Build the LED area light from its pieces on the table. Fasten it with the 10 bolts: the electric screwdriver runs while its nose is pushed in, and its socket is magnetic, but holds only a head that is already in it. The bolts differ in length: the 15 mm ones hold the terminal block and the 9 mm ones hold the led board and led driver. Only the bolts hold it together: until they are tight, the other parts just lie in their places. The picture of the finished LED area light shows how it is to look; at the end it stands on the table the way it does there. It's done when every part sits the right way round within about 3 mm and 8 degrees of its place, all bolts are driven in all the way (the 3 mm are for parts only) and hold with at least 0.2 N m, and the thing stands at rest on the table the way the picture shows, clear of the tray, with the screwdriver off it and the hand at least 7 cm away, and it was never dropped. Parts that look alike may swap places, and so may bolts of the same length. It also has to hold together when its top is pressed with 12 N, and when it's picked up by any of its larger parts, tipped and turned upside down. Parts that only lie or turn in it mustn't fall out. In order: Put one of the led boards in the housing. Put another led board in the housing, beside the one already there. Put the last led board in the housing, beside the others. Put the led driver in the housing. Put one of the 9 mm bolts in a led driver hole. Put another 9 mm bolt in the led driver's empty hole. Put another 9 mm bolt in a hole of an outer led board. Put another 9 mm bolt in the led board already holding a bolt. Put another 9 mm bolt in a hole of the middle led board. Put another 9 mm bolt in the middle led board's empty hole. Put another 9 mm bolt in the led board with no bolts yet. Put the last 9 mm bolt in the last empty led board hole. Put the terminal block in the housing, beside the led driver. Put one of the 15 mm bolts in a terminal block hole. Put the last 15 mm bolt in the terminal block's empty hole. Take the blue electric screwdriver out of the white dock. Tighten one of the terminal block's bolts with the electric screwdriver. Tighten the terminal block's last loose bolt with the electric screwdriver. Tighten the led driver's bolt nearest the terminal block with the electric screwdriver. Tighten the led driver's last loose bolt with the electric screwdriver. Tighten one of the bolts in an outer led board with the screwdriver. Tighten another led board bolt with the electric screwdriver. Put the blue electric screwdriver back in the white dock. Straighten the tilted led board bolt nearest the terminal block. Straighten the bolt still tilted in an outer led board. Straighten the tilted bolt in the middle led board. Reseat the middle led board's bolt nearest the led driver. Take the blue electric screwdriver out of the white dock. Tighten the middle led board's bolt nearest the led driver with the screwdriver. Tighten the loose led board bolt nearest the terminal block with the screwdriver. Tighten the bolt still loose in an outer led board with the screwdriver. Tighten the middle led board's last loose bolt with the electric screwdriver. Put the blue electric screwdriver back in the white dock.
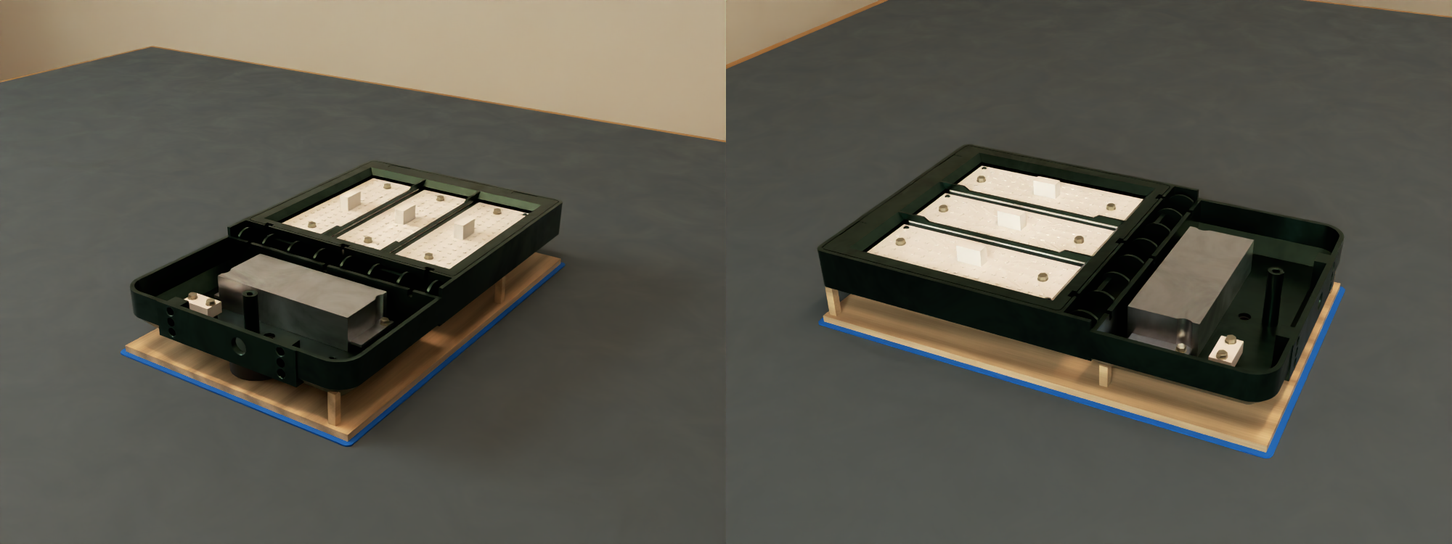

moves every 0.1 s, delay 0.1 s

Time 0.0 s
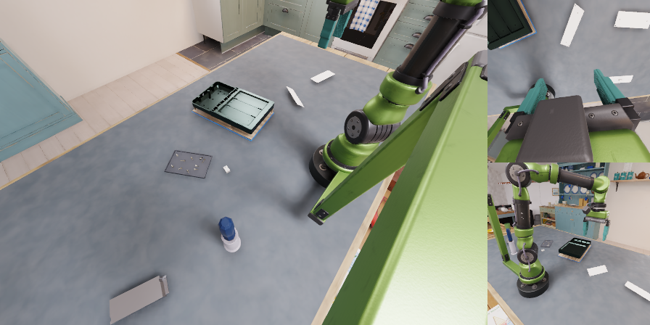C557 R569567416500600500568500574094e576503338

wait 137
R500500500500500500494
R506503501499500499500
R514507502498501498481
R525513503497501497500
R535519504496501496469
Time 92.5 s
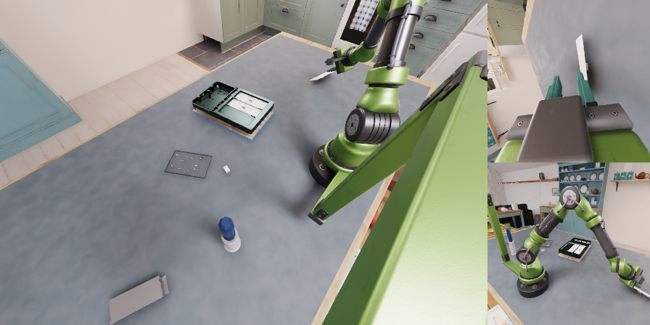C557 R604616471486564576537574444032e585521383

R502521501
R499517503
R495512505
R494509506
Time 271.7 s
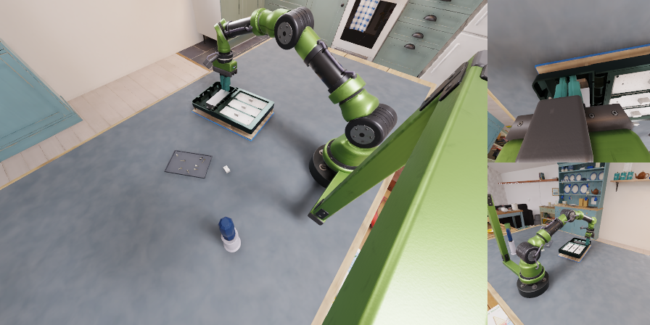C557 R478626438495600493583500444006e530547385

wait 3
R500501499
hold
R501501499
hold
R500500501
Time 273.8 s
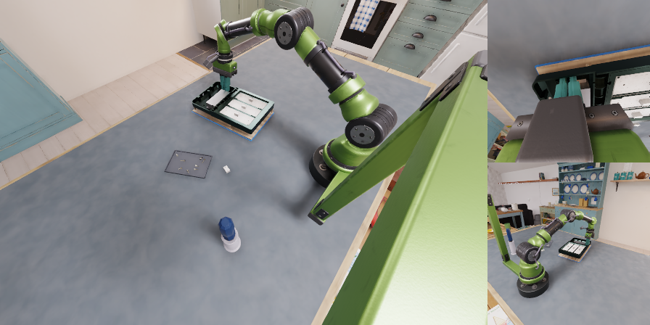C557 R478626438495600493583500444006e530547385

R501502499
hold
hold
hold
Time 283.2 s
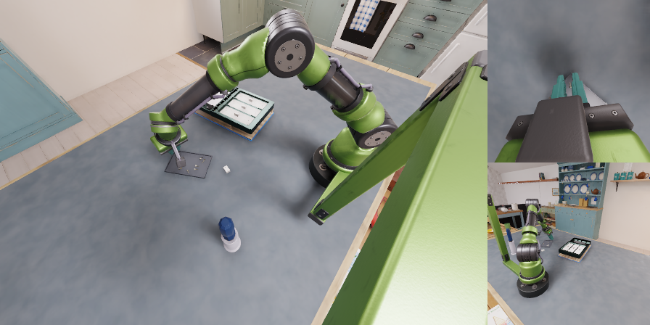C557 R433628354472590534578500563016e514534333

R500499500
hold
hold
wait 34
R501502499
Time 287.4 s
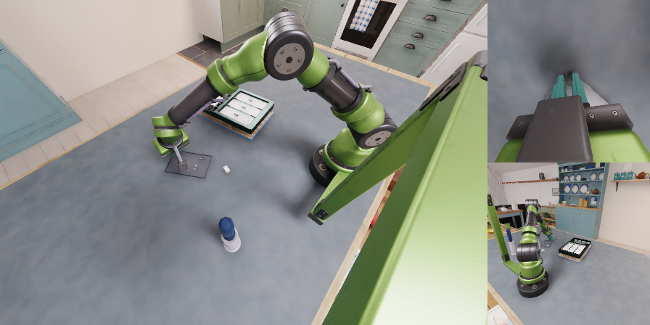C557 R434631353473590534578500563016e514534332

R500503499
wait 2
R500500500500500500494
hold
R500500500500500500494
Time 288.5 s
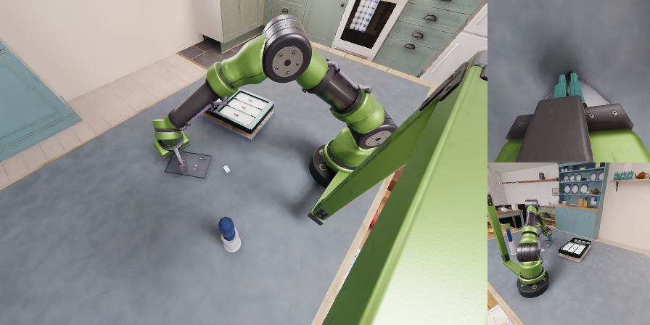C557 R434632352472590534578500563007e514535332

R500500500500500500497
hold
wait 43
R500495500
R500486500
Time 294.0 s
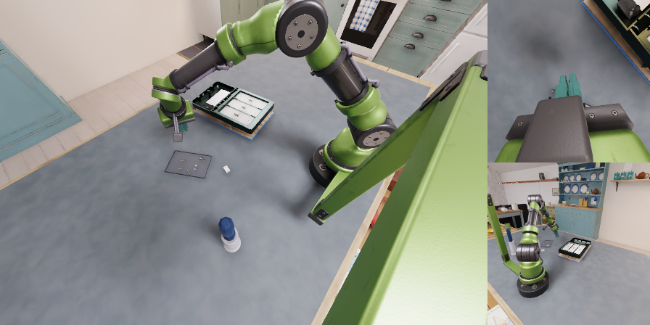C557 R445616375488593536596501529006e520528341

R523492545500524498500
R524492543500524499500
R525494542501523499500
R524497544501523499500
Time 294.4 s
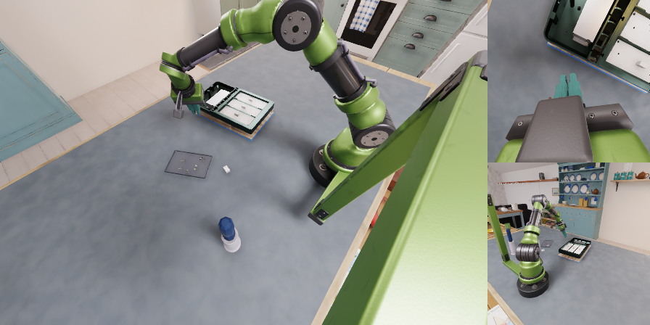C557 R456613394503593537600500494006e520529347

R523499544502524499500
R522497545503524499500
R520497542504522499500
R518500537504519499500
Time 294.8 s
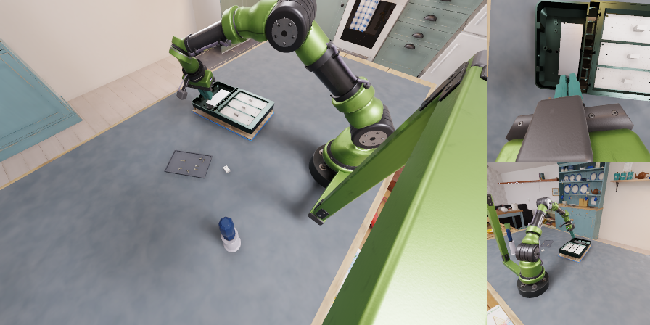C557 R465612411515592536593499464006e518533352

R514508526504514499500
R509517515502508499500
R504519507501503500500
R502514503
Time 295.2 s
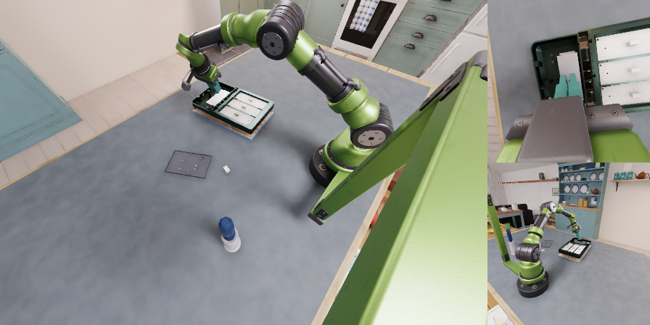C557 R471617423525590536583499444006e515540358

R501509501
R500506500
R500504500500500500507
hold
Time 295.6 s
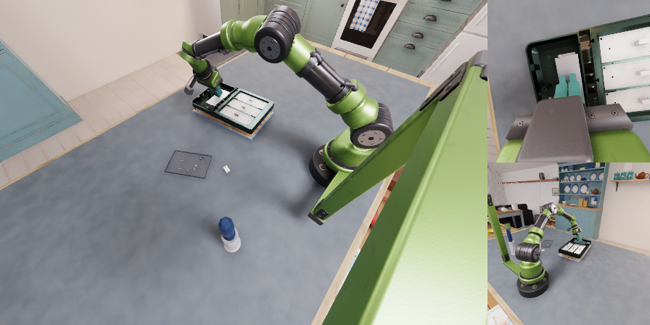C557 R472620423525590536583500444006e515540358

hold
hold
hold
hold
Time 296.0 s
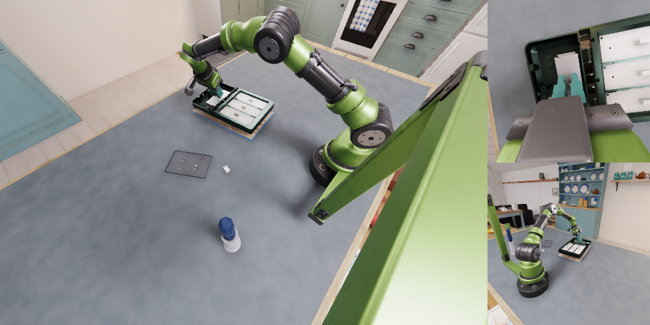C557 R471620423525590536583500444013e515541358

hold
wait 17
R500500500501500499500
R500499500505500496500
R499498500511500493500
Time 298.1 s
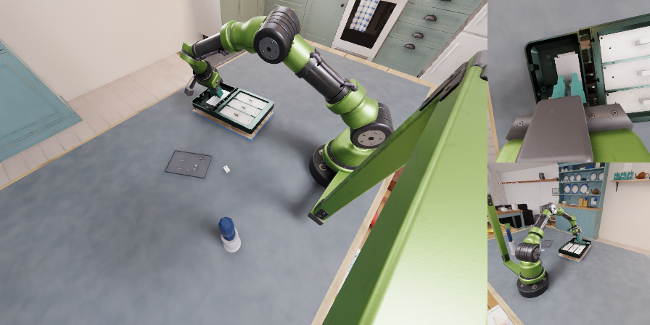C557 R472620423525590537583500444013e514541358

R499497499518500488500
R499496499523500485500
R499497499526500483500
R499497499526500483500
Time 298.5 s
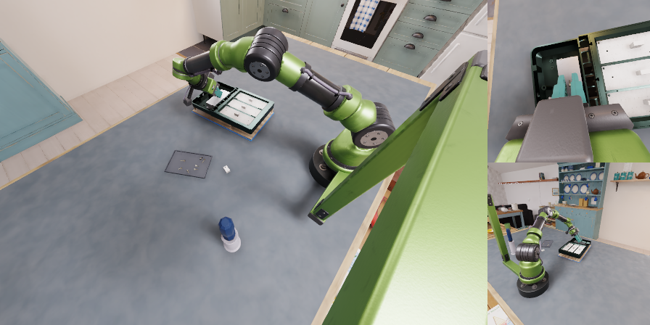C557 R471619423539573556583499444013e508548349

R499499498523500485500
R499500499519500489500
R499501499512500493500
R500501499506500496500
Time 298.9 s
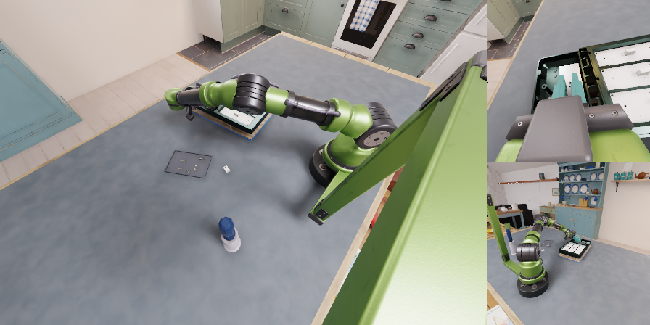C557 R471619423551541576583500444013e501564340

R500501500504500497500
R500501501503500497500
R501501500503500498500
R501502499502500498487
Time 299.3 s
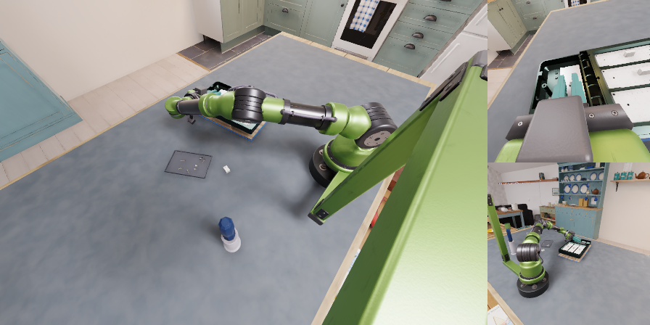C557 R471619422553532578583500444013e500569339

R500502499501500499500
hold
hold
hold
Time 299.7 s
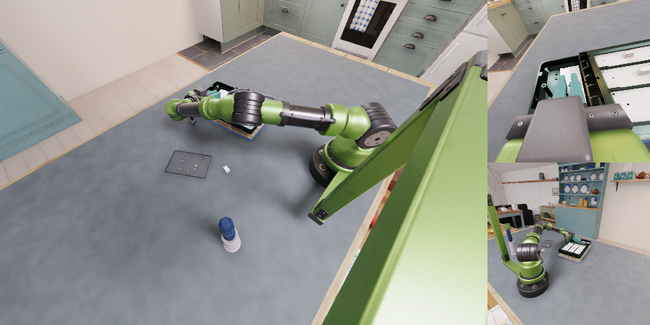C557 R471619422554529579583500444006e500571339

hold
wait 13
R501501500
R501498500495500503500
R501493501489500507500
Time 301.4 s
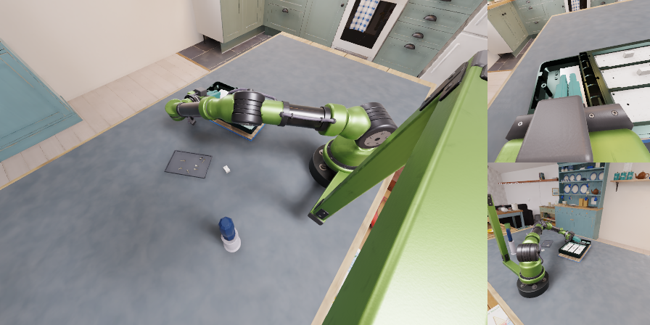C557 R471619422553532578583500444006e500569339

R501489502482500512500e511455513
R502488502478501515500
R505490501481504519500
R510494500486509523500
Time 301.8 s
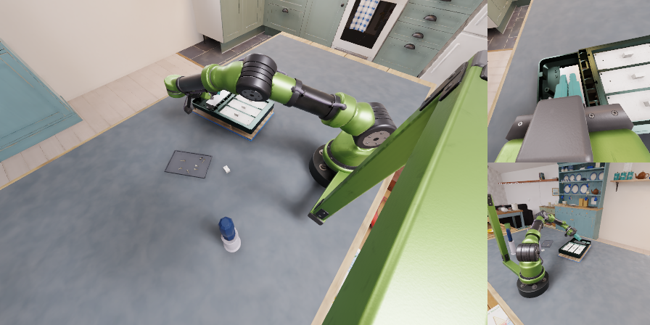C557 R471615423546559567582501443006e504554343

R514497499492514524500
R515498498496518523500
R516500498497521522500
R516500499496523521500
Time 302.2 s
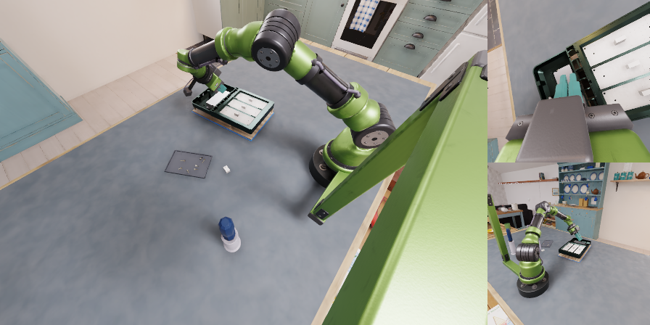C557 R477613422534579551564521426006e513539347

R517500499496524520500
R516500499496524519500
R516500499495524517500
R516499498494525517500
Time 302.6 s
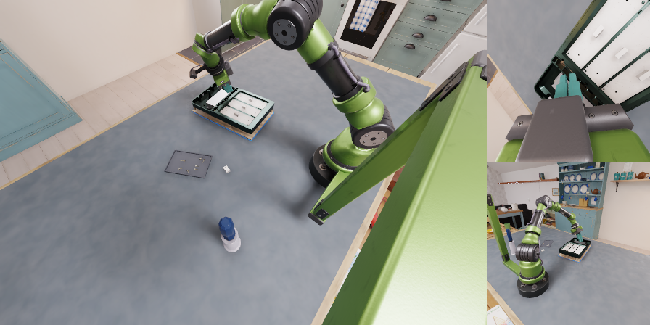C557 R485613422523591534520529407006e521529351

R516499498494525516500
R516499498493525515500
R515500498492526514500
R514500498491526513500
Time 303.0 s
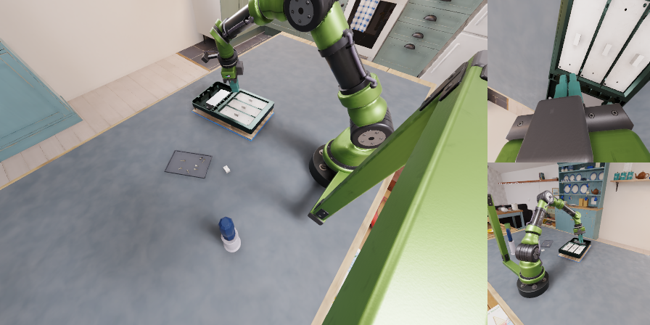C557 R492613420511598518478520405006e528523355

R514502497491525511500
R513503497491523509500
R509508498494516506500
R505512499496508503500
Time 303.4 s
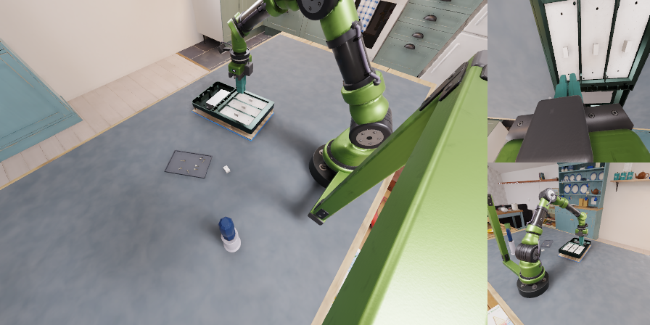C557 R497614419501600505448505415006e532521357

R502509499498503501500
R501504500500501500500
hold
hold
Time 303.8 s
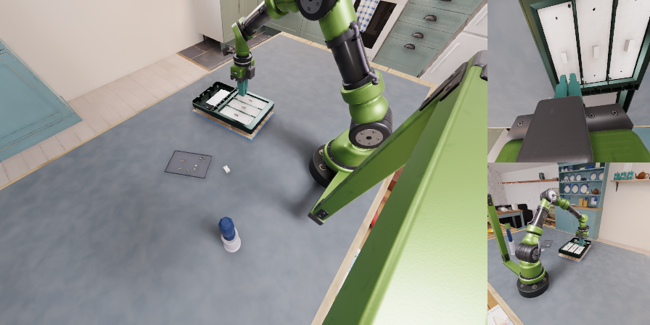C557 R497617419500600503444502417006e532522359

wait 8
R501503500
R501505500
R501506500
R500505500
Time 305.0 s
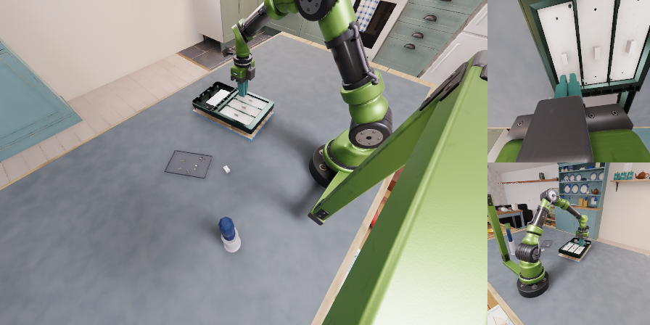C557 R498618419500600503444502417006e532522359

R500504500
R500503500
R500502500
R500503499
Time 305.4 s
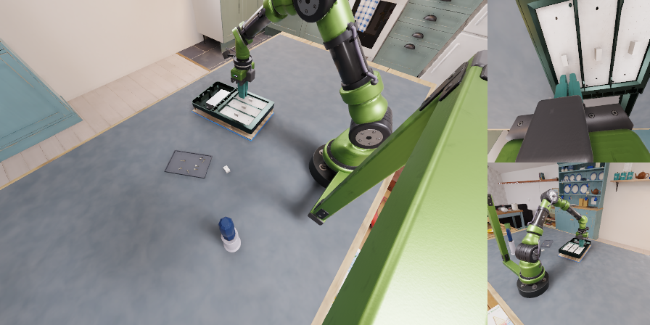C557 R498620419500600503444502417006e531523360

hold
R499502499
R499503500
R499504500
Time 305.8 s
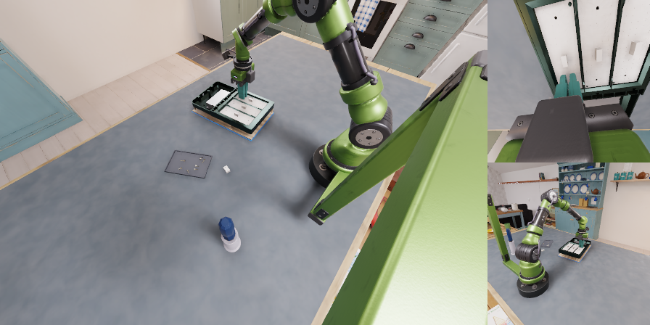C557 R498621419500600503444502417006e531523360

hold
R500500500
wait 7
R500500499
R501501498
R501501499
R501501500
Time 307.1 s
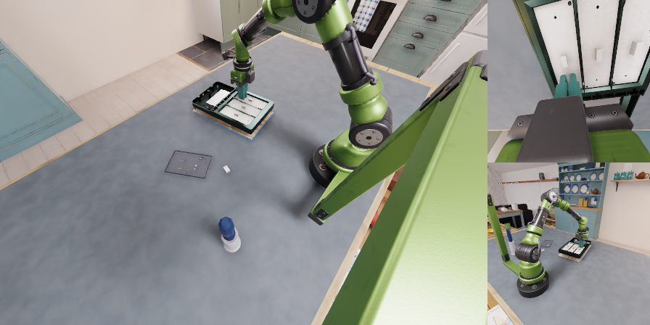C557 R498621419500600504444503417006e531523360

R500501501
R500501499
hold
R501502499
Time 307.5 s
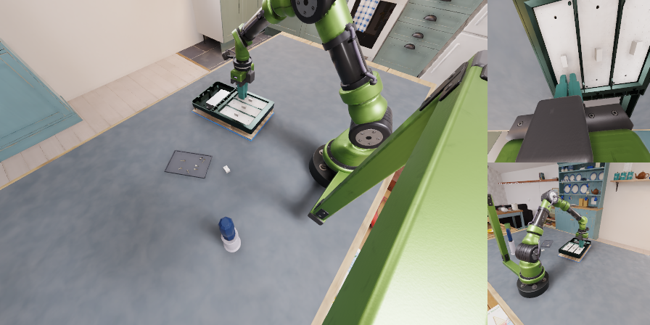C557 R498621419500600503444503417006e531523360

hold
R500502500
hold
R501502499
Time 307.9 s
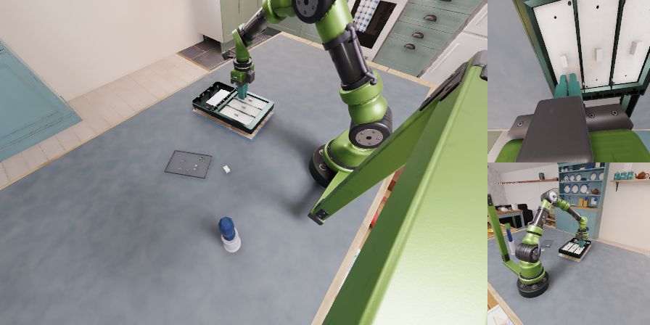C557 R498621419500600503444502417006e531523360

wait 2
R501501499
R501500500
R501500500499500499514
R501500500499500499504
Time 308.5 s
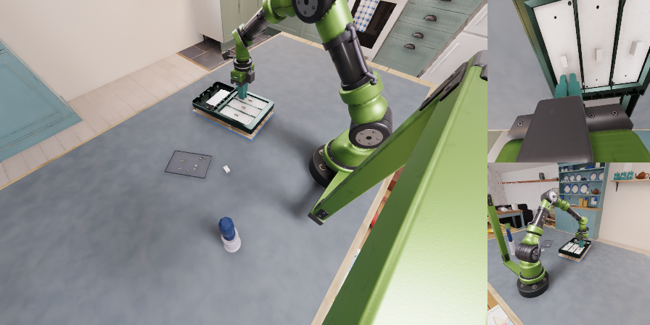C557 R498621419500600503444502417006e531523360

R501500500500500500500
hold
hold
hold
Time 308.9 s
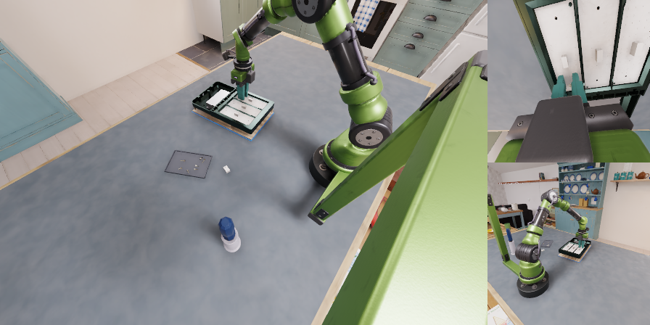C557 R498621419500600503444502417010e531523360

hold
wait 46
R500498500
R500493500
R500487500
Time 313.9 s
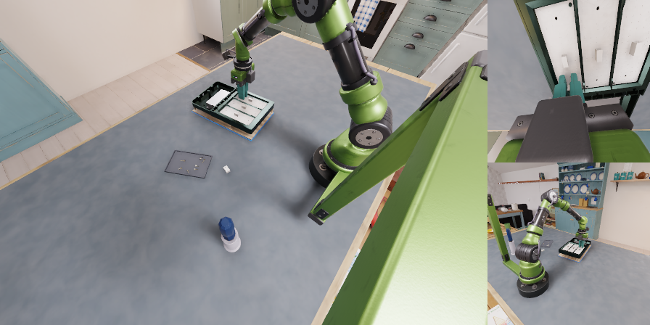C557 R498621419500600503444502417010e531523360

R499482500500498500500
R497481497500494500500
R493487490499484501500
R489495483499475502505
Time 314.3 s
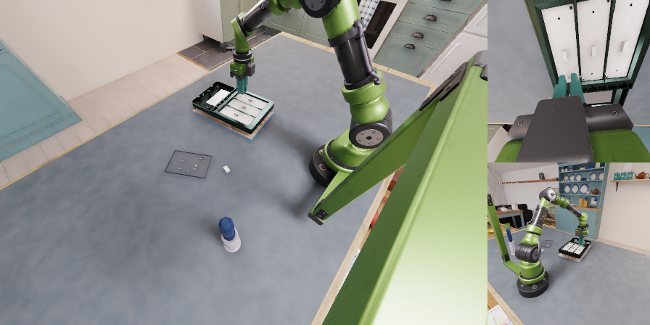C557 R497613418499600503450502414010e533521358

R488500480499470503500
R486500480500468503503
R486500480500468503500
R485499480501468503500
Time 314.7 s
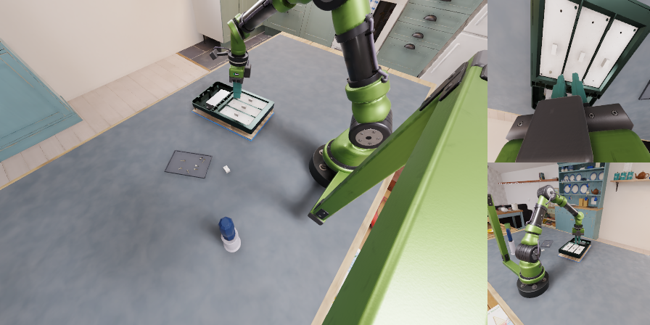C557 R491613410494600501493500400014e537518356

R484498480501468503500
R483498479502468504500
R483500480502469504500
R484502480502469504500
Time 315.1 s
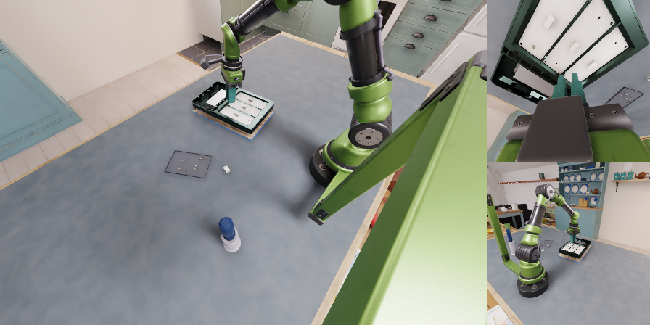C557 R483612400489599499544504411013e539516355

R484502479502468504505
R484502478503468504500
R484501477504468504500
R483501477504469505500
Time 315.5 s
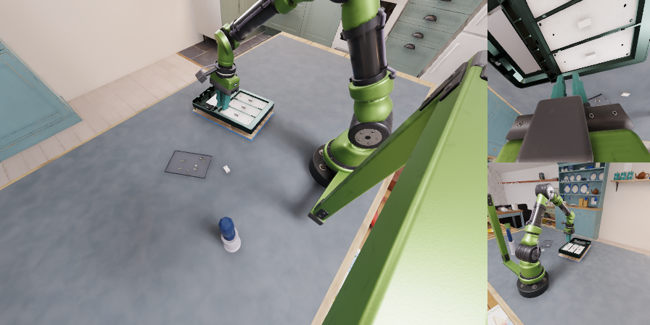C557 R476613391484599497580511441018e540515355

R482502478504469505500
R482502479504469504500
R483501479504468504500
R483500478505468505500
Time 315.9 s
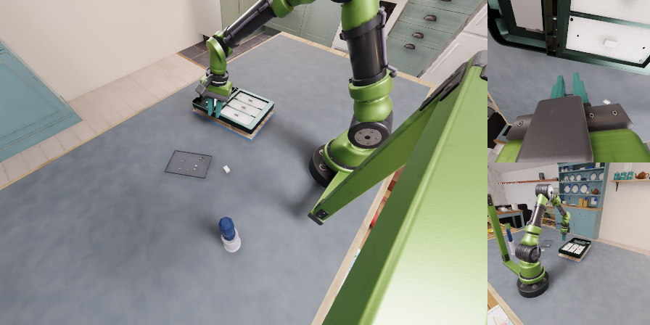C557 R469614383480598495596519479018e539516355

R482501477506469506503
R482503477506469506500
R483504476507469506500
R483503474507470506500
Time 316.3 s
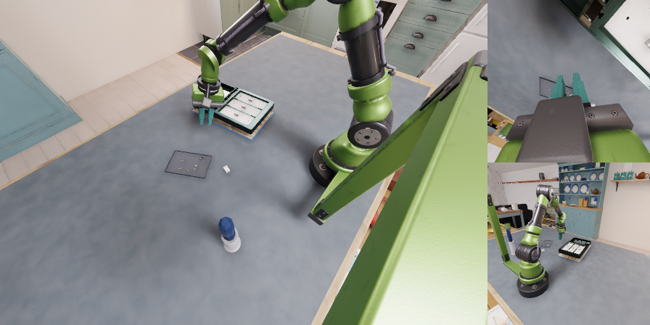C557 R462615373475596493593526527018e538517356

R483502473507470506503
R483503473508470506495
R483504474508470506500
R483505474508469507500
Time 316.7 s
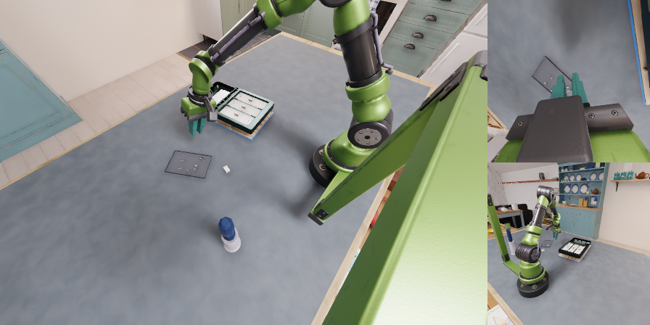C557 R454616362470595492569528567016e536518355

R483505474508470507500
R484506473509470507500
R484506473510470507500
R485506473510471507500
